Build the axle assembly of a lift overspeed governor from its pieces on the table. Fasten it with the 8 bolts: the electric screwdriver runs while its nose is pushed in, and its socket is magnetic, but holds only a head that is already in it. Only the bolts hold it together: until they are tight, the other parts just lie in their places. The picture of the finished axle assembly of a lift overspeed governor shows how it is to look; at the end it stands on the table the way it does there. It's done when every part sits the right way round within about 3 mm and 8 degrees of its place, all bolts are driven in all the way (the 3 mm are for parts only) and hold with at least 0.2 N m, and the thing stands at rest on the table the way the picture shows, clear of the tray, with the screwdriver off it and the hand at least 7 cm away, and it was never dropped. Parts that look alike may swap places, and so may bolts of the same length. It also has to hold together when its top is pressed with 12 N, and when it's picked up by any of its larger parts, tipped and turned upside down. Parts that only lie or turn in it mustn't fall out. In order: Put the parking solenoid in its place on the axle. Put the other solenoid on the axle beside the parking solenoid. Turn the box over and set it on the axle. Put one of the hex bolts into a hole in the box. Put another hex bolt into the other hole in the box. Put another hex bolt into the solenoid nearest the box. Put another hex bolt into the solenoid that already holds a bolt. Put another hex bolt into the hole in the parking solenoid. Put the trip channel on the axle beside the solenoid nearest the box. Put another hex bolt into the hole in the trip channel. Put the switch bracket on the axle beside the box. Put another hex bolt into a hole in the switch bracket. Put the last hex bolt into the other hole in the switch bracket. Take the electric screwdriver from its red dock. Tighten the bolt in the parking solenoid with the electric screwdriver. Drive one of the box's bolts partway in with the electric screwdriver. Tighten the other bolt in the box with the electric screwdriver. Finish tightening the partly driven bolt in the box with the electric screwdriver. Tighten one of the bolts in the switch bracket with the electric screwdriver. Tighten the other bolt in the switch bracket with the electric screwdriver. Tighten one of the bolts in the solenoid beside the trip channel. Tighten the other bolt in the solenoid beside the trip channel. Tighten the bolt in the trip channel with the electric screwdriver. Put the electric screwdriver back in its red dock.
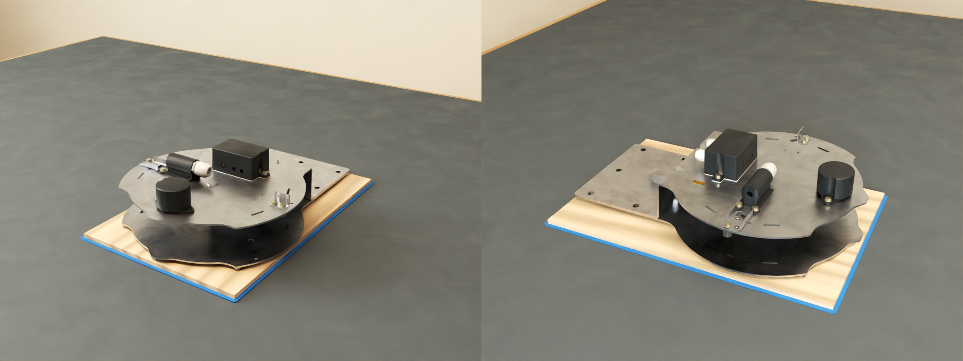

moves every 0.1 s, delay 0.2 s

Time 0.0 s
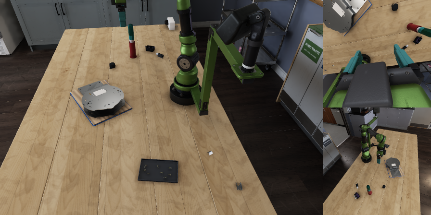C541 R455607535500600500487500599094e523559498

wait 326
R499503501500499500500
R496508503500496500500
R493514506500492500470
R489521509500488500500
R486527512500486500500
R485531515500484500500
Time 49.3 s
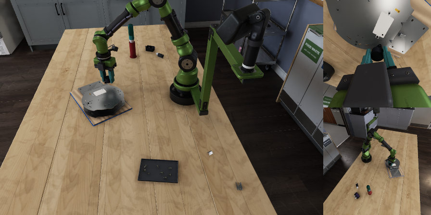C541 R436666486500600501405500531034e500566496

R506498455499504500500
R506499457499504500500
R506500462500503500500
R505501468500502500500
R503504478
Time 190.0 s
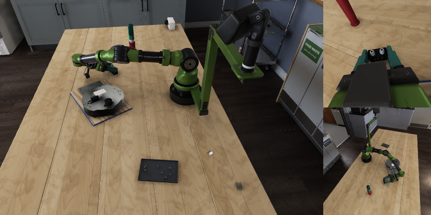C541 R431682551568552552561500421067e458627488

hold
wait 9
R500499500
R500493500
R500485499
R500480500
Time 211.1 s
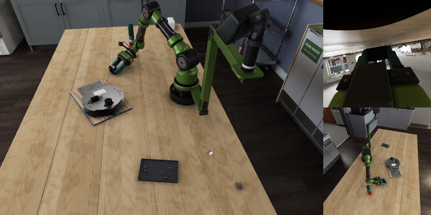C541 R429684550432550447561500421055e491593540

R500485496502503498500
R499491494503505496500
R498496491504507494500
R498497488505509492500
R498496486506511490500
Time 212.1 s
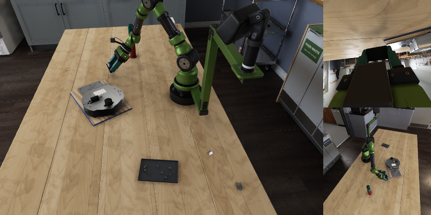C541 R428676538438576479532499405055e494573513

R498495483503513487500
R499496483502513487500
R499496483502513488500
R499495483501513488500
R498495482500513487500
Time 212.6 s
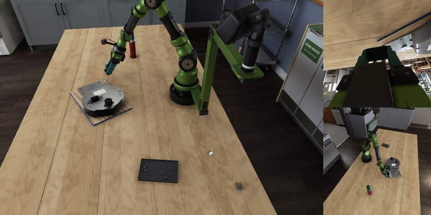C541 R427673528455589496509500400055e497568497

R498495482499513487500
R499495481499513487500
R500496480499513487500
R500497480498514487500
R500497482497514488500
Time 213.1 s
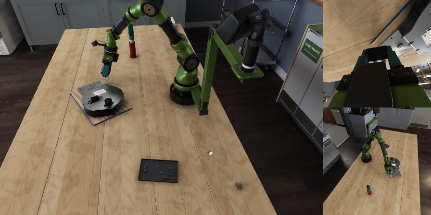C541 R427670518478598504485500401055e494571481

R500497482497513488500
R500496481497512488500
R500495480496512488500
R500495479495513488500
R500496478494513488500
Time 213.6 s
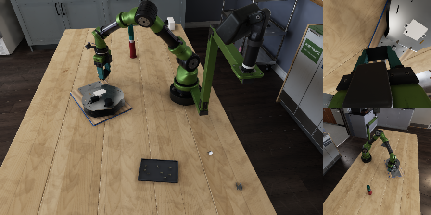C541 R427668508499600501463501407055e488577472

R499496478493513489500
R498496479493512490500
R498495478493512490500
R499495478492513490500
R499496478491513490500
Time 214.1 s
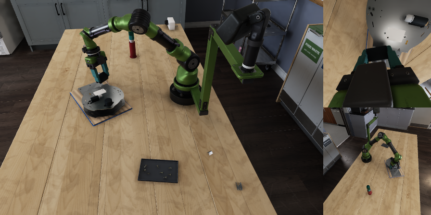C541 R426665495521597485439501420055e481583471

R499497479491512491500
R498498479491512491500
R498498481492511492500e491511501
R498499484493509494500e493511495
R499502488494507496500
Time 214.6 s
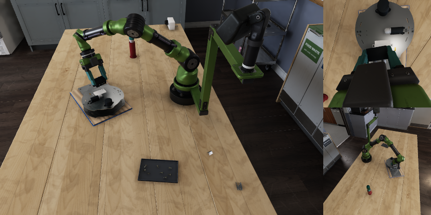C541 R426664485530589466424501435055e476589473

R499506492496505498500e495510494
R500510495498503499500
R500513497
R500511500
R500505501500500500500
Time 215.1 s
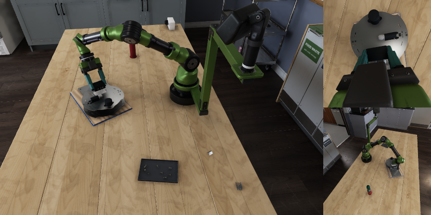C541 R425669481531585458419501441055e473594471

hold
R500500500
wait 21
R500504499
R500508499
R500508499
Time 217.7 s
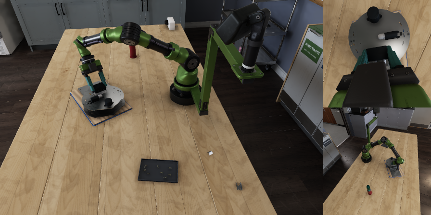C541 R425670481531585458419500441055e473595470

R500506499
R500504500
R500503500
hold
hold
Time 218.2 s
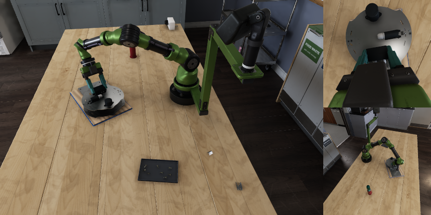C541 R425673480531585458419500441055e472596470

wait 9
R500501500
hold
hold
R500500500500500500514
R500500500500500500509
hold
hold
hold
hold
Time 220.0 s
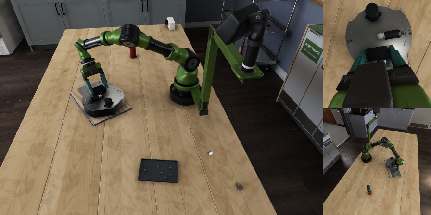C541 R425673480531585458419500441064e472596470

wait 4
R500499500
R500494500
R500489500
R500487500
R500487500
R500489500
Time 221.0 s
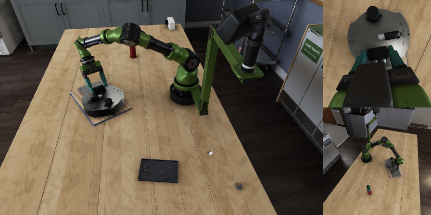C541 R425668480531585458419500441064e473594470

R500492500
R500496500
hold
hold
hold
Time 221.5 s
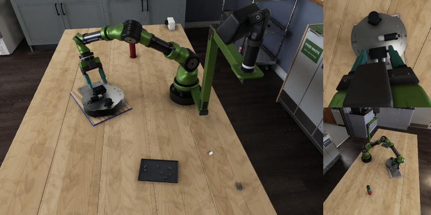C541 R425665480531585458419500441064e474593471

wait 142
R500500500500499500500
R502500498500497500500
R504500495500494500500
R506500492501490501500
R508499489501486501500
R510499486501483501500
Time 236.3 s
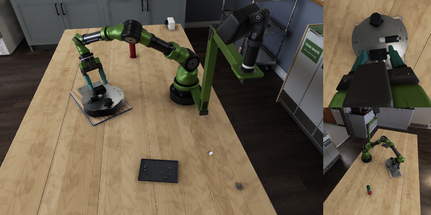C541 R427665478534586461425500434064e475592470

R510499485501482501460
R511500485501482501460
R511500485501482501460
R511500485501482501460
R511500485501482501466
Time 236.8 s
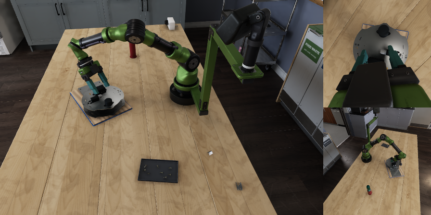C541 R433665470543587476451500413047e479589464

R510500486501482502500
R510499486500482502500
R510499486500482501500
R509500487501482501500
R509500486500482502500
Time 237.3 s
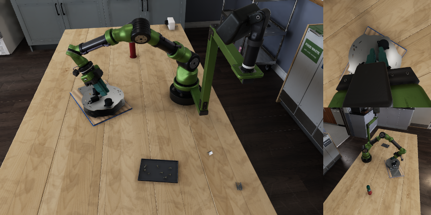C541 R439665462546589495487500401013e485587459

R509500485500482502500
R509500485500482501500
R509500485500482501500
R509500485500482502500
R509500484499482502500
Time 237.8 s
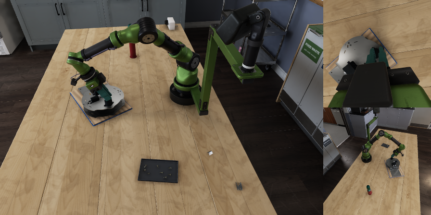C541 R444665455543590509519500402013e491584454

R509501484499482501500
R508500485500482501500
R508500485500482501500
R508501485499482501500
R508501486499482501500
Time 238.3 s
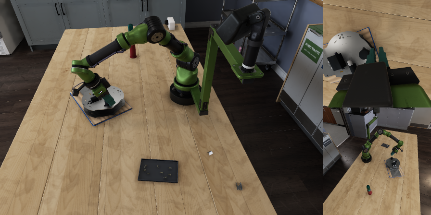C541 R449665445534591523555500416013e498582450

R508501486499482501500
R509501486499482502500
R510501485499482501500
R510501483498482501500
R508501483498482501500e507494503
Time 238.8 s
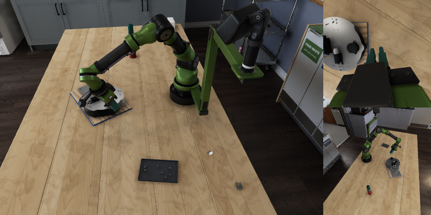C541 R454666437523592531580500440013e504579448

R508502484499482501500
R507502484499483501500e503496503
R508503483498483500500
R508503483498482500500e503497502
R509502483498482501500e501496504
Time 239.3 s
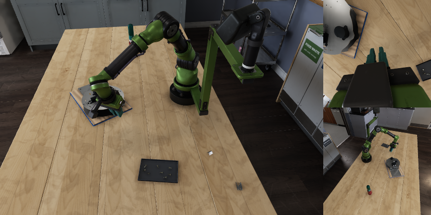C541 R458667429511594533595500467013e508577449

R508501483498482501500
R508502484499482500500
R508503483499482500500
R507504484498482500500e499498503
R508504485498482500500
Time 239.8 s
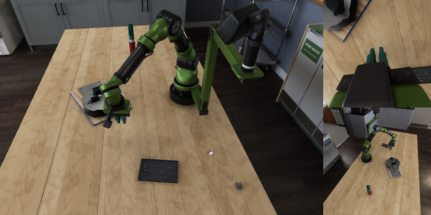C541 R462668419499594533600500502013e510576450

R507503484498482500500
R508503483498482499500
R508504483499482499500
R509504483499482499500
R509502483498482500500e497499503
